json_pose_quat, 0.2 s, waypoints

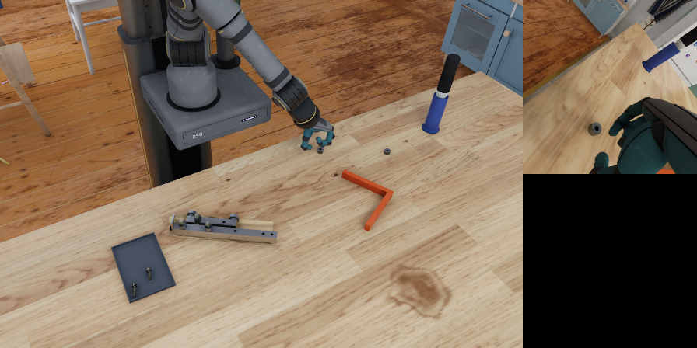R 373 204 29, 4 -10 -99, 11 99 -10, 14, tips 14 20 91, 14 58 92, 5 37 62. Base. Camera 1116 -384 846, -62 36 -70, 49 87 1
{"arm": {"position": [0.373, 0.204, 0.029], "rotation": [0.022, 0.054, 0.997, -0.050], "gripper": 0.014, "thumb": [0.014, 0.020, 0.091], "index": [0.014, 0.058, 0.092], "middle": [0.005, 0.037, 0.062]}, "base": [0.000, 0.000, 0.000]}

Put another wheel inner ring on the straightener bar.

{"arm": {"position": [0.368, 0.224, 0.014], "rotation": [0.002, 0.001, 1.000, -0.001], "gripper": 0.015}}
